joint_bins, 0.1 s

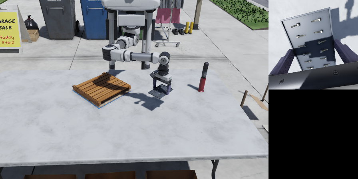R joints 31 93 -85 103 -86 94 118, 712 173 903, 0 0 -100, -72 -70 0, 96. Torso joints 594. Base. Camera 1972 -102 1727, -84 7 -54, 6 100 2

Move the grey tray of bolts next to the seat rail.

135 128 129 131 129 128 123 199 128 128 128 128
